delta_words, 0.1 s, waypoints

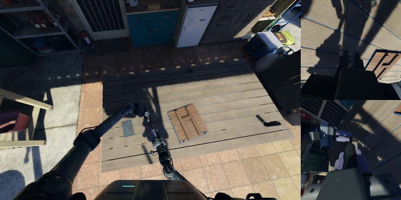R 34 850 58, -30 35 89, 76 66 0, 29. L -22 902 216, 37 93 8, 83 -37 42, 16. Base. Head 0 69. Camera 1002, 0 93 36, 100 0 0

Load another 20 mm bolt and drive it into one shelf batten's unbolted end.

R right 1 near 1 tipaway 0 close 29 L right 0 tipleft 1 close 6 B500500500 E503500
